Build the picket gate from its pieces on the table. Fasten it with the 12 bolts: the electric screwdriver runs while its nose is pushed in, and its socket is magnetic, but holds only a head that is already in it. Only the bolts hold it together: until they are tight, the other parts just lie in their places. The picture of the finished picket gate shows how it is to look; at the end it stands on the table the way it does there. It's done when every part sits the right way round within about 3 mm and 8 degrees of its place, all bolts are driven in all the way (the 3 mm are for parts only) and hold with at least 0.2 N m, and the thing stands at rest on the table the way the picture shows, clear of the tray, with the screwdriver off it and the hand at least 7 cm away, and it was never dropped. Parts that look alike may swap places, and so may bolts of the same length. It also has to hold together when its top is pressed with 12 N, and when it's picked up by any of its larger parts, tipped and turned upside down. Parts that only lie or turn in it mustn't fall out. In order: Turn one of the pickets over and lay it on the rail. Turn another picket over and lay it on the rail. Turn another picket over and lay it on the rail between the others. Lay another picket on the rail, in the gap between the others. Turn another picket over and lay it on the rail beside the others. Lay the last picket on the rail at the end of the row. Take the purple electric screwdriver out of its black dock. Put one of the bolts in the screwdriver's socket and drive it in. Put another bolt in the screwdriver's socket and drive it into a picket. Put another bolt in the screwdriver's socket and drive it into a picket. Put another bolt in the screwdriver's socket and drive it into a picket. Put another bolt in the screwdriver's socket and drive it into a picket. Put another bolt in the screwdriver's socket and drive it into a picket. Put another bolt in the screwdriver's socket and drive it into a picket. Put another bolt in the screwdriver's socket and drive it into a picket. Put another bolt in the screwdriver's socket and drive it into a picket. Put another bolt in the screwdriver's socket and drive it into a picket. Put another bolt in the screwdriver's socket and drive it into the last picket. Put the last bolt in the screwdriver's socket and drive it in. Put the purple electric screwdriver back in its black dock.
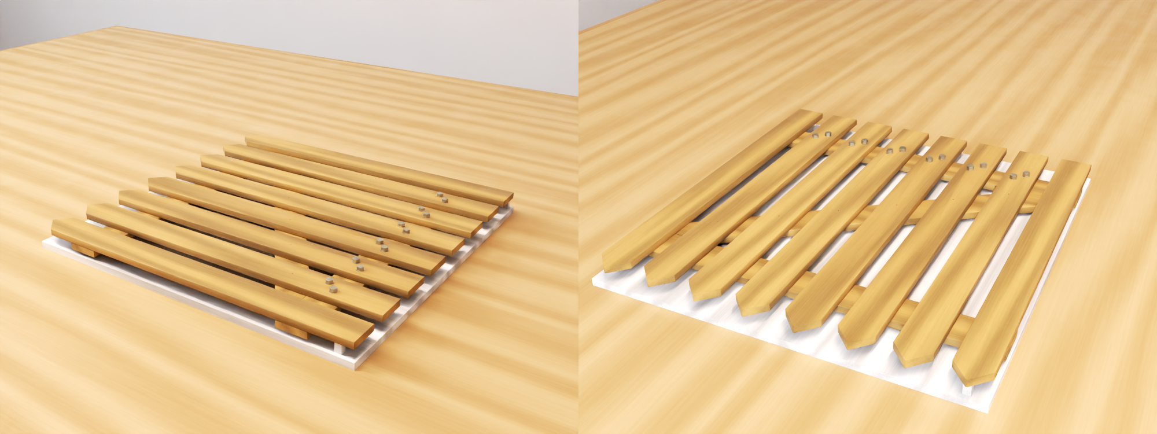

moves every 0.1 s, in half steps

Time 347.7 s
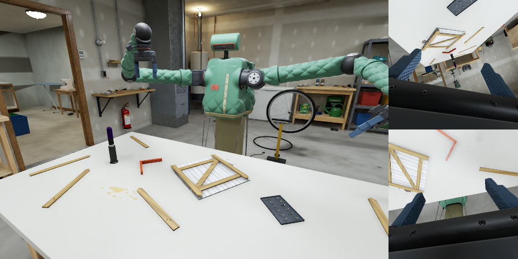C518 R439514508500600500413500550110e385512611 L660564418421560507456451425110e730496535

L558556482476514488500e506586487
L552558481478514486500e503588484
L546558480478514488500e499586482
L540562481480514488500
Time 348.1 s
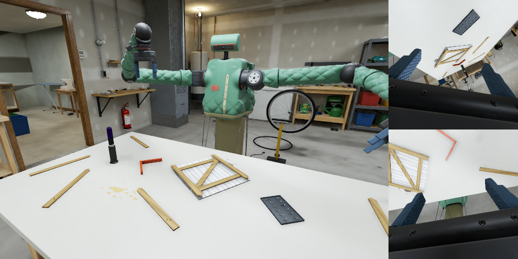C518 R439514508500600500413500550110e385513610 L670575413426567505445444438110e731508533

L534558480480516486500
L530558479480516484500
L526558478482518485500e483586471
Re504502489 L520554477484518485500e479580468
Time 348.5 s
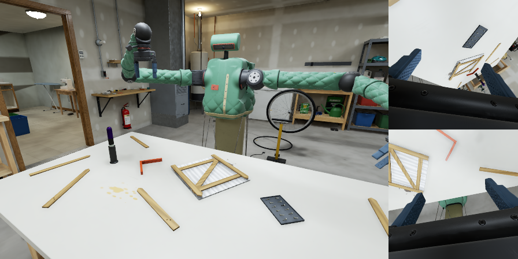C518 R439514508500600500413500550110e385512611 L677590407435576504431443455110e729520530

L517552474484518485500
L511554471483520483500e468576460
L505550470485522483500
L503538472486520485500e464554459
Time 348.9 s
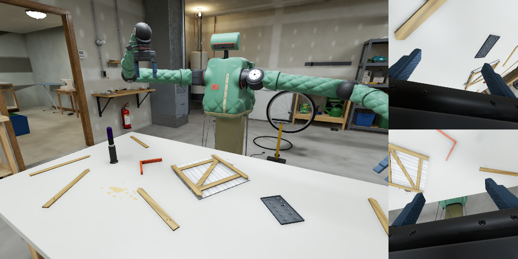C518 R439514508500600500413500550110e385512610 L679601400444583505420447472110e725531524

L501538472486520485500
L499530469487520483500
L497530471489520484500e455538454
L495526471489520484500
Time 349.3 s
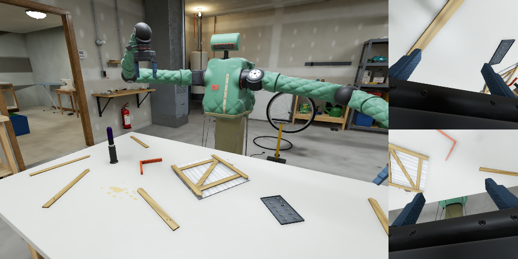C518 R439514508500600500413500550110e385513610 L679609393454589505412455489110e719538517

L491518470491520484500
L491518470491520484500e451530453
L491512470491518484500
L489504470491518484500
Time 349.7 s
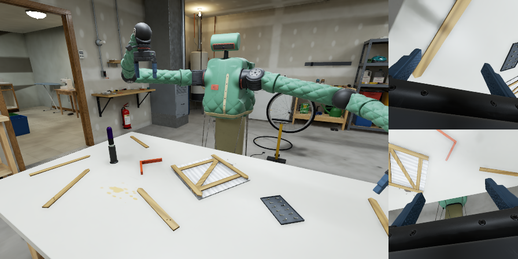C518 R439514508500600500413500550110e385513610 L677613386465594505407465505110e712542511

L489502472493518484500
L489500472493518484500e449514455
L491496472494518487500
L489492472494516487500
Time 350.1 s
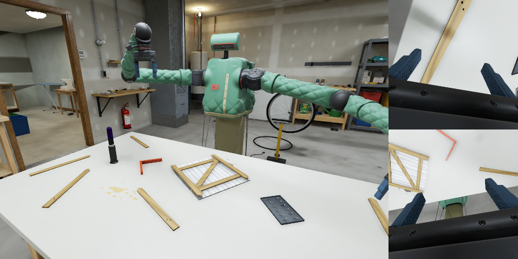C518 R439514508500600500413500550110e385512610 L675613380475597505405475519110e705543504

L490492474494514487500
L488488476494514487500e452504461
L492486478494514487500
L492482478494514487500
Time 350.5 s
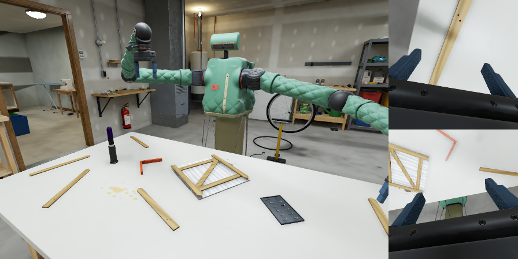C518 R439514508500600500413500550110e385512610 L673612374484599503405484528110e699543499

L491484480496512489500
L491484480498510489500
L491482482498510489500
L493484484495510491500
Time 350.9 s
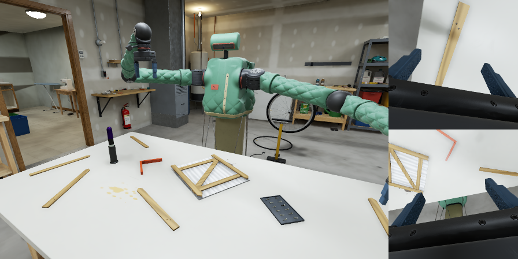C518 R439514508500600500413500550110e385512611 L671609369493600502407492537110e694542495

L496482487495508491500e464496473
L496484489497506493500
L493482491499506494500
L495488493499506494500
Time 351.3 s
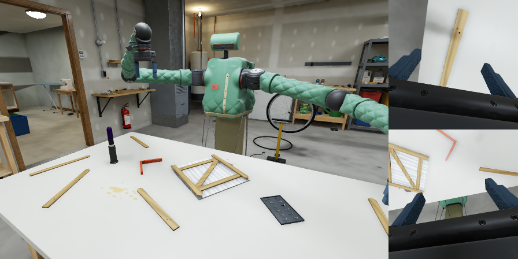C518 R439514508500600500413500550110e385512611 L670607366498600501409497542110e691541492

L495488495499504496500
L498490498498502498500
L500492500498502498500
L500494502
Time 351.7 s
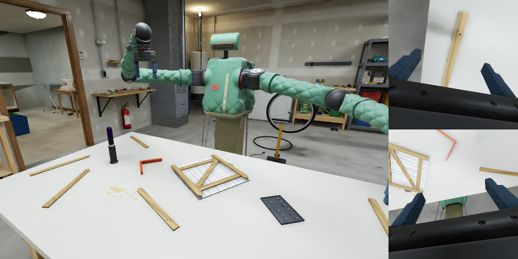C518 R439514508500600500413500550110e385512610 L670606365500600500410500544110e690540491

hold
hold
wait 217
R501498504498504498500 L499500504
R503500507499510496500e502494498 L499508504
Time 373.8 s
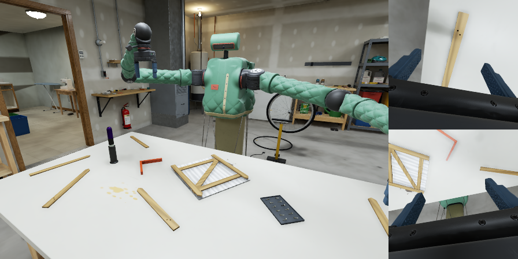C518 R439514508501600499414501551110e385512611 L670606365500600500410500544110e690540491

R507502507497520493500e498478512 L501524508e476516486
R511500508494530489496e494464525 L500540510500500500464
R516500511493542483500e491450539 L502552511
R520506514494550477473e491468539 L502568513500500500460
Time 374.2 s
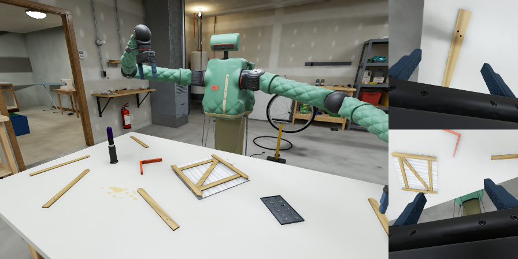C518 R442516510509599495430510571096e383505618 L670617366500600500410500544098e690543492

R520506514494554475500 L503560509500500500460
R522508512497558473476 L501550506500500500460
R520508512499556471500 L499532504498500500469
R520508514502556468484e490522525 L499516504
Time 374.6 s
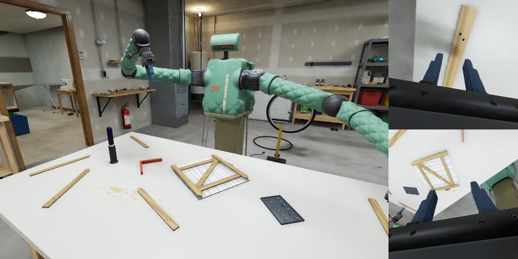C518 R447518512525596486468522592051e380506627 L670627367500600500410500544038e688548492

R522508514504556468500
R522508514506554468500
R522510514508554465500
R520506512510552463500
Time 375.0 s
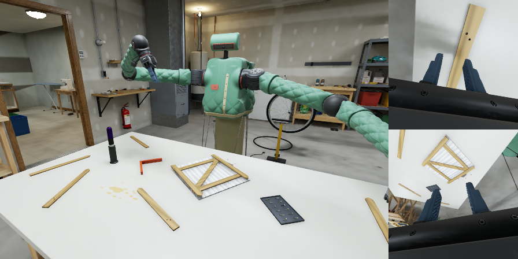C518 R451520514540589478513519597046e377510635 L670627367500600500410500544038e688547492

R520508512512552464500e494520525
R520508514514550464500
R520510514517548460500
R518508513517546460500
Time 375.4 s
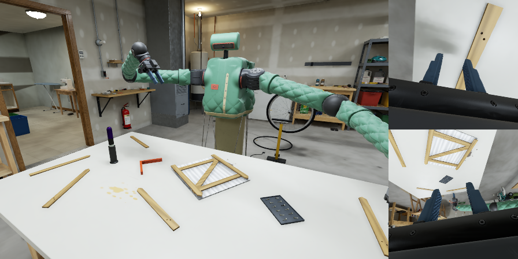C518 R456522516554579470550499587046e376514643 L670627367500600500410500544038e688547492

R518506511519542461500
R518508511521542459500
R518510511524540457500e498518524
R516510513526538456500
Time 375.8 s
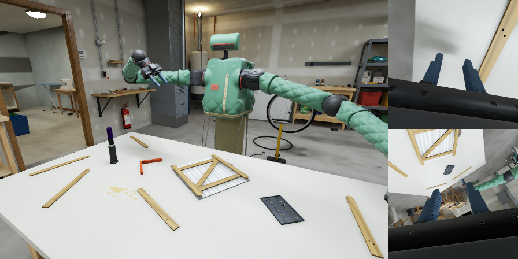C518 R460525518566566464568468565046e375518650 L670628367500600500410500544038e688548492

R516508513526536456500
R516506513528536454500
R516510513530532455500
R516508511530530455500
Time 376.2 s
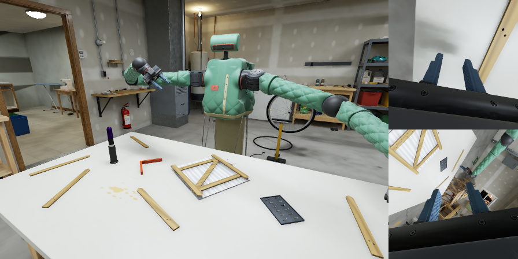C518 R463527520576551459565434537046e374522657 L670627367500600500410500544038e688548492

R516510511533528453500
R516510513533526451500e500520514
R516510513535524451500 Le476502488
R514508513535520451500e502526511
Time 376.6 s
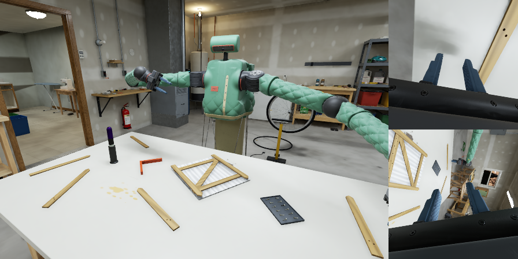C518 R467529522582534455541409506046e374525663 L670627367500600500410500544038e688549492

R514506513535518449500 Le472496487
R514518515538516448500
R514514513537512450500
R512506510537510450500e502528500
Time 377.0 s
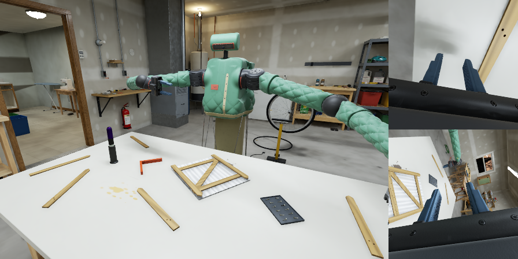C518 R470532524587515453504403477046e375532667 L670627367500600500410500544038e688548492

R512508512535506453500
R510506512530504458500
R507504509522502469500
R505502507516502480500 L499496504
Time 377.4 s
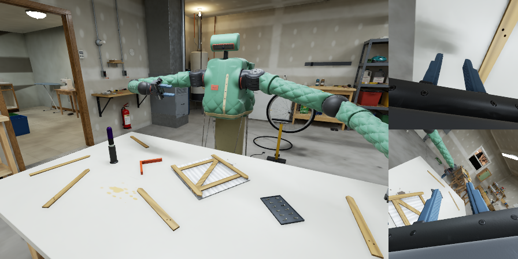C518 R472534526588501452478412457046e375537669 L670627367500600500410500544038e688548492

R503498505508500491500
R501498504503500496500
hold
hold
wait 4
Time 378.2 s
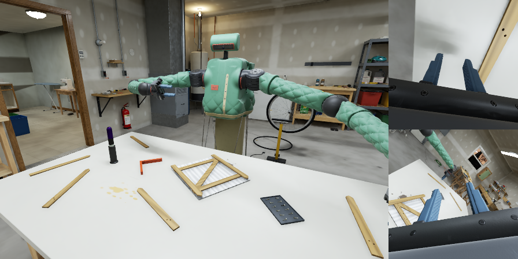C518 R473534526587500452476414455046e375538670 L670627367500600500410500544038e688548492

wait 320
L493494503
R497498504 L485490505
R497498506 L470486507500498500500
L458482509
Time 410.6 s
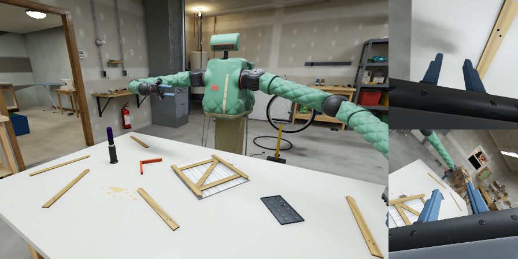C518 R473534526587500451476414455046e375538670 L667626368500600500410500543038e688548492

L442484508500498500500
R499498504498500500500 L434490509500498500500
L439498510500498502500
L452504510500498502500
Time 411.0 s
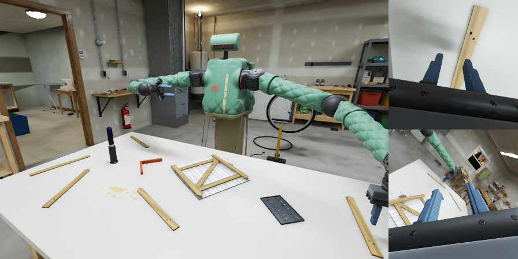C518 R473534526587500452475414456046e375538670 L655625369500600500409500542038e687548491

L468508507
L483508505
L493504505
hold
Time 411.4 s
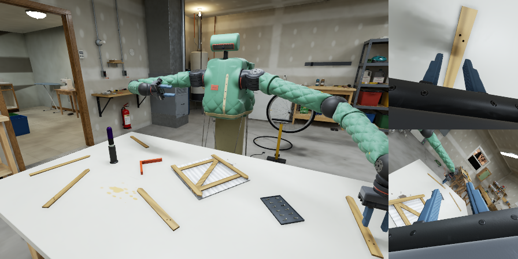C518 R473534526587500452475414456046e375538670 L650627370499600500409499541038e686550491

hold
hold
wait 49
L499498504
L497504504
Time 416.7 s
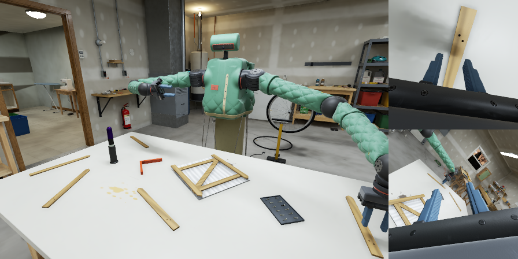C518 R473534526587500452475414456046e375538670 L650628370499600500409499541038e686550491

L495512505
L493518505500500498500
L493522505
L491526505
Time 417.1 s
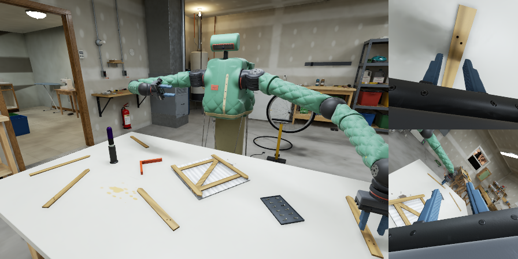C518 R473534526587500452475414456046e375538670 L649632370500600500409500541038e684551490

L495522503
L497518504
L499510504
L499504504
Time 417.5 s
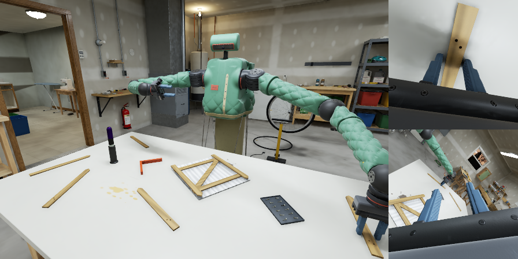C518 R473534526587500452475414456046e375538670 L648637370500600500409500541038e683553490

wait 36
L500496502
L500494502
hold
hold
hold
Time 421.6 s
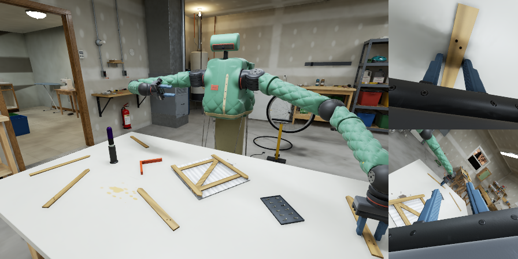C518 R473534526587500452475414456046e375538670 L648637370500600500409500541038e683553490

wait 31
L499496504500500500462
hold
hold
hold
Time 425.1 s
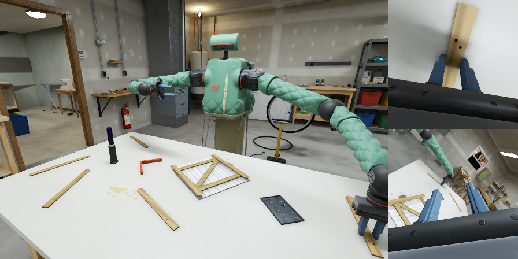C518 R473534526587500452475414456046e375538670 L648637370500600500409500541026e683553490

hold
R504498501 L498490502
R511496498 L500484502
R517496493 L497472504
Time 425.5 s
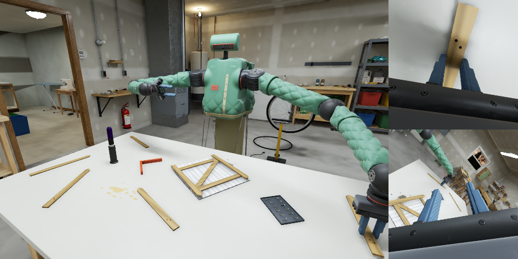C518 R474534526587500452475414456046e375538669 L648636370500600500409500541026e683553490

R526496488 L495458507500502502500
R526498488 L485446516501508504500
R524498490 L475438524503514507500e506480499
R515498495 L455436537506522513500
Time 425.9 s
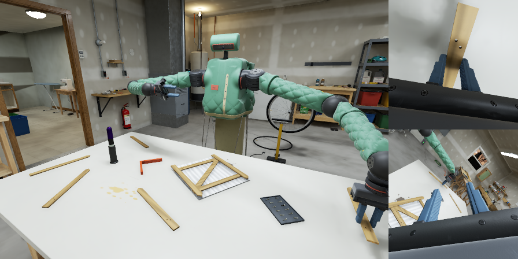C518 R480534523588500452476414456046e375539663 L644625374496600502412496548026e687549492

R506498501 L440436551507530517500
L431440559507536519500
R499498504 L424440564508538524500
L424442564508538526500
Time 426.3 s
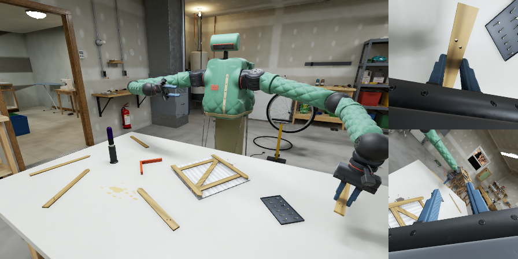C518 R480534523587500452475414456046e375539662 L630612386483598509429481568026e694545495

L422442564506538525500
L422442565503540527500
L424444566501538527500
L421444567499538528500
